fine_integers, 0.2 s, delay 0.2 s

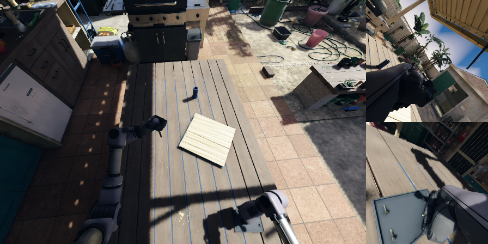R 148 -323 763, 0 0 -100, -55 83 0, 0, tips 16 41 107, 21 53 108, 5 45 63, -12 43 56, -28 40 51. L 516 70 1070, -34 -93 10, -94 34 -7, 0, tips 35 -62 103, 21 -36 70, 5 -35 69, -11 -31 63, -26 -32 57. Base. Head 0 60. Camera 227 0 1617, 50 0 -87, 0 -100 0
14763,-32331,76299,-9041,30085,81,0,1598,4108,10693,2142,5300,10835,500,4471,6278,-1175,4261,5591,-2774,4016,5107,51644,7028,107034,8450,-13115,10375,0,3537,-6196,10327,2096,-3626,6974,500,-3526,6894,-1058,-3142,6341,-2597,-3229,5741,0,0,0,-15,10478

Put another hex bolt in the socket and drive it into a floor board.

14763,-32309,77446,-9045,30076,92,0,1698,4209,10696,2146,4924,10598,500,4471,6532,-1175,4261,5741,-2774,3916,5257,51664,7015,107082,8474,-13161,10361,0,3471,-6364,10286,1993,-4408,5618,700,-4326,5894,-958,-4451,5557,-2592,-4109,4866,0,-2,0,-20,10478
